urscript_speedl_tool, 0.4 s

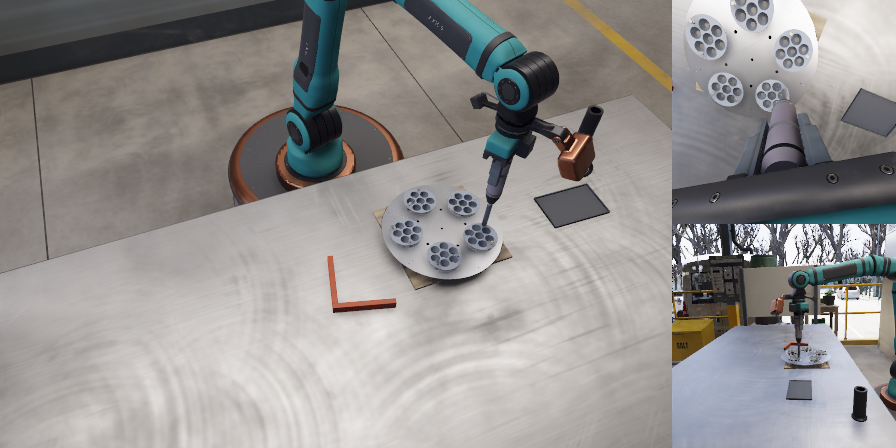R 326 840 804, 1 100 -1, 60 1 80, 32. Base. Camera 1046, 0 78 63, 100 0 0

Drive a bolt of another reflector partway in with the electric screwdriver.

speedl(in_tool([0.000, 0.000, 0.000, 0.00, 0.00, 0.00]), a=5)
rq_move(254)
set_base([0.000, 0.000, 0.000])
